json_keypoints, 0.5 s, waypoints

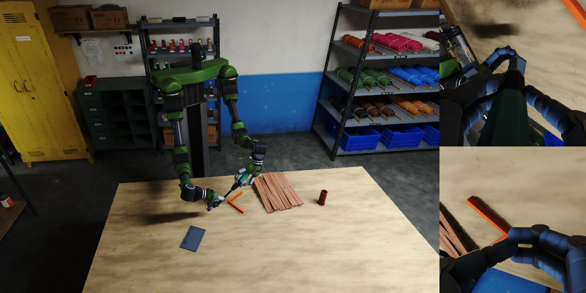R 650 -263 861, 0 52 -85, -57 -70 -43, 0, tips 0 -4 129, 12 4 131, -12 4 131. L 676 -135 979, -16 -78 -61, 64 39 -66, 18, tips 0 18 144, 12 -17 146, -12 -17 146. Base. Camera 1522 -848 2000, -68 47 -57, 57 82 -1
{"right": {"points": [649.9, -326.2, 962.7, 655.5, -256.3, 864.8, 644.1, -270.3, 856.2], "thumb": [0.0, -3.6, 128.7], "index": [11.5, 4.2, 130.6], "middle": [-11.5, 3.5, 130.9]}, "left": {"points": [694.9, -42.1, 1052.6, 688.0, -127.9, 966.8, 663.6, -142.8, 992.2], "thumb": [0.0, 18.2, 144.3], "index": [11.5, -17.4, 146.2], "middle": [-11.5, -16.8, 145.7]}, "base": [0.0, 0.0, 0.000]}

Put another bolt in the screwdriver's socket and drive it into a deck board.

{"right": {"points": [650.4, -326.5, 962.8, 656.1, -256.4, 865.1, 644.6, -270.6, 856.3], "thumb": [0.0, -4.7, 129.5], "index": [11.5, 3.4, 129.4], "middle": [-11.5, 3.7, 130.8]}, "left": {"points": [694.8, -41.7, 1053.3, 683.0, -130.5, 972.7, 668.4, -139.5, 988.0], "thumb": [0.0, -3.9, 134.3], "index": [11.5, 4.3, 136.5], "middle": [-11.5, 2.6, 137.2]}, "base": [0.1, 0.1, 0.000]}
